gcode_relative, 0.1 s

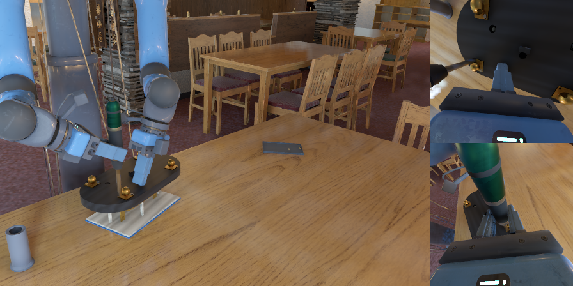R 525 -107 218, -4 87 -49, 100 4 0, 30. L 496 -41 116, 6 -36 -93, -41 84 -35, 0. Base. Camera 1291 -403 573, -74 55 -38, 58 81 3

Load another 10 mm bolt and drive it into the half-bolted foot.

T1 G91 G1 X0.0 Y0.0 Z0.0 A0.0 B0.0 C0.0 S0.0
